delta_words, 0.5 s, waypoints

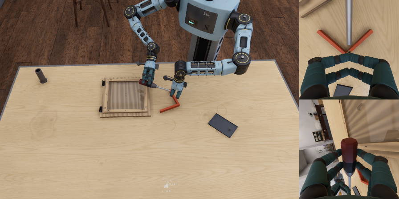R -6 1128 941, -17 49 -85, 19 87 46, 25, tips 19 -20 131, 19 21 130, -19 22 130, -19 -20 130. L 170 1142 865, 0 100 0, 39 0 92, 0, tips 19 4 109, 19 -4 109, -19 -6 108, -19 6 108. Base. Camera 1995, 1 81 59, 100 -1 0

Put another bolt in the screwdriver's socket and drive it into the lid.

R right 12 near 5 tipaway 0 close 15t500525489i500461476m500461477r500537479 L right 0 open 1t500498498i500504497m500503498r500497498 B500500500
